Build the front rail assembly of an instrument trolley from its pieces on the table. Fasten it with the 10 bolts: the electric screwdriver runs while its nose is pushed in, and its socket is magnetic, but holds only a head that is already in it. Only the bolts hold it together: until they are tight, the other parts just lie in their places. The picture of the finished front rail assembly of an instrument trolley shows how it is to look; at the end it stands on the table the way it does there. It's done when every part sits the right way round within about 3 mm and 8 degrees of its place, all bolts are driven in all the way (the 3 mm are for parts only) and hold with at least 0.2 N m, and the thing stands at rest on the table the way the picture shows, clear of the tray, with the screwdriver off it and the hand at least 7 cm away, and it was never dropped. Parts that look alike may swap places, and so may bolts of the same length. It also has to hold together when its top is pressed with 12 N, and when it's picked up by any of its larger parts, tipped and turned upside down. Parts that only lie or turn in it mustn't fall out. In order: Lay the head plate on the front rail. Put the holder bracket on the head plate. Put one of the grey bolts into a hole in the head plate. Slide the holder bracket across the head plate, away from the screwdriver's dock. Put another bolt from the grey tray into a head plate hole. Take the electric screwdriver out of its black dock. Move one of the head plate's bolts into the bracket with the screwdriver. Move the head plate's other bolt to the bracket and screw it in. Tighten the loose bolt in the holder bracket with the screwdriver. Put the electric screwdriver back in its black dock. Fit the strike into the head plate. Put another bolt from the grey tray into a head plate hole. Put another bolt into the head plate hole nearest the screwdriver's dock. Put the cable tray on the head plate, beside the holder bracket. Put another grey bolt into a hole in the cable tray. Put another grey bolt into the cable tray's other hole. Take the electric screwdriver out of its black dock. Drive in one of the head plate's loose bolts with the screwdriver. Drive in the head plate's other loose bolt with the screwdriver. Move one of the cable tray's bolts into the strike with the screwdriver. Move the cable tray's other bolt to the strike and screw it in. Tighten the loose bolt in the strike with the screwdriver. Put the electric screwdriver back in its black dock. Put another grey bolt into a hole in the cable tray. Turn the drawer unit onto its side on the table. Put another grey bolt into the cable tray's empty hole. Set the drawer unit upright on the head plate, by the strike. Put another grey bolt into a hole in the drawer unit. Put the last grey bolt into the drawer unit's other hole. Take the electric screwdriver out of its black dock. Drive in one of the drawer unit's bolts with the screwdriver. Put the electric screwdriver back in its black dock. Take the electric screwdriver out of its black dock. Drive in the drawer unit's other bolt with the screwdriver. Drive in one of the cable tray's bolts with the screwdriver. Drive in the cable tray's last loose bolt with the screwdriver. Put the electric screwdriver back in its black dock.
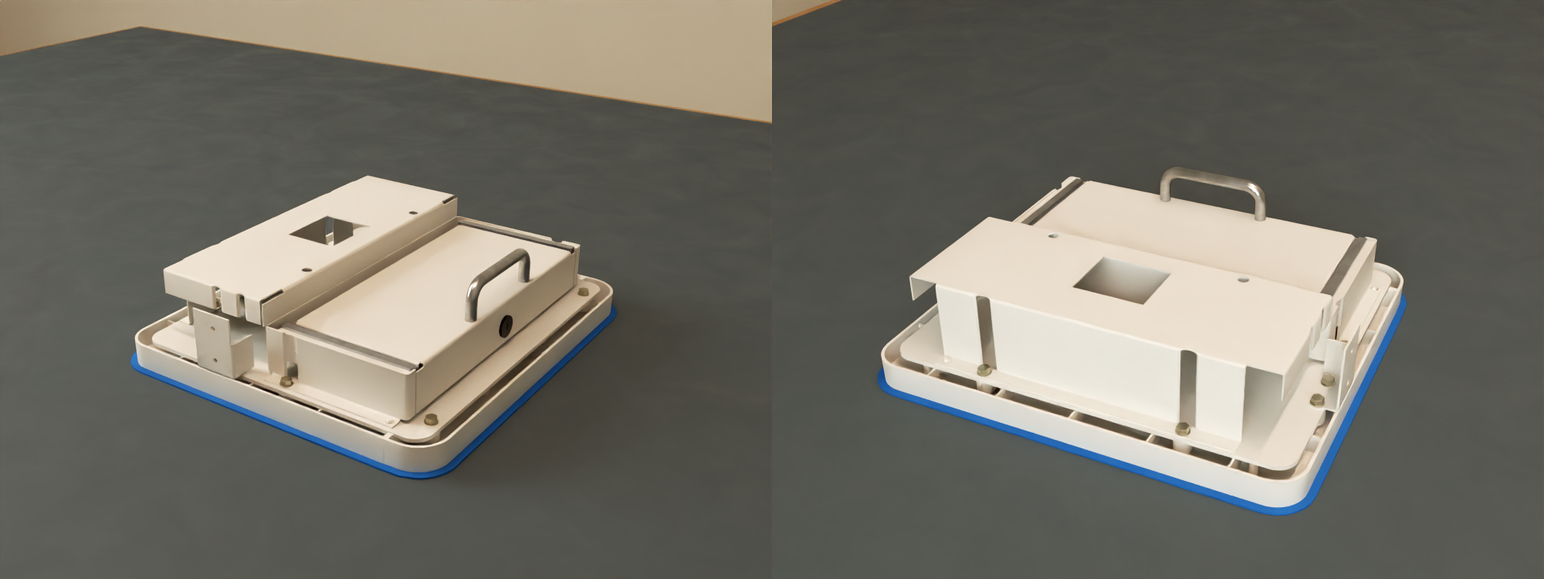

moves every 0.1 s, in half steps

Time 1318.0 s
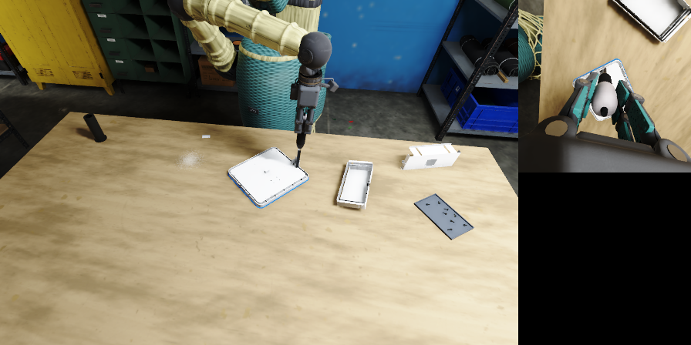C547 R539636423499600501490500401033e446571499

hold
hold
hold
hold
hold
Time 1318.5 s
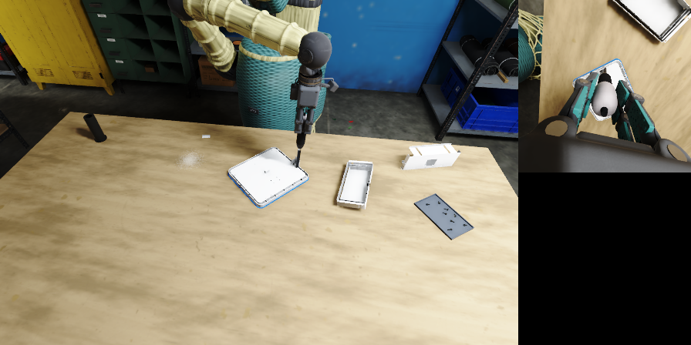C547 R539636423499600501490500401033e446571499

hold
hold
hold
hold
hold
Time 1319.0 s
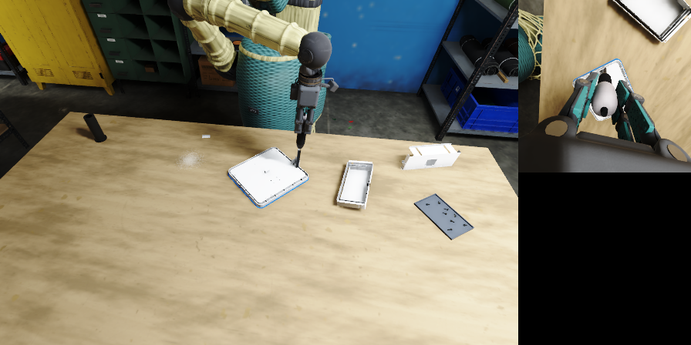C547 R539636423499600501490500401033e446571499

hold
hold
hold
hold
hold
